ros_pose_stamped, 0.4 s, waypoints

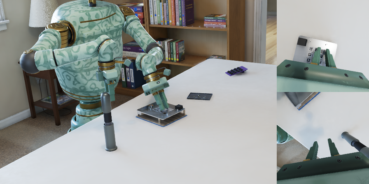R 459 -320 922, 0 1 -100, 87 -49 0, 33. L 579 -119 825, 44 -7 -89, -17 -99 -1, 16. Base. Camera 1507 -1424 1476, -59 73 -34, 79 61 -8
right_pose: {position: {x: 0.4590, y: -0.3203, z: 0.9221}, orientation: {x: -0.864, y: -0.503, z: -0.001, w: 0.003}}
right_gripper: {position: 0.0335}
left_pose: {position: {x: 0.5794, y: -0.1187, z: 0.8246}, orientation: {x: 0.970, y: -0.084, z: 0.229, w: 0.017}}
left_gripper: {position: 0.0165}
base: {forward: 0.0000, left: 0.0000, turn_left: 0.000}

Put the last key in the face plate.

right_pose: {position: {x: 0.4582, y: -0.3193, z: 0.9221}, orientation: {x: -0.864, y: -0.503, z: -0.001, w: 0.003}}
left_pose: {position: {x: 0.5794, y: -0.1187, z: 0.8226}, orientation: {x: 0.970, y: -0.084, z: 0.229, w: 0.017}}
left_gripper: {position: 0.0126}
base: {forward: -0.0002, left: 0.0000, turn_left: 0.000}
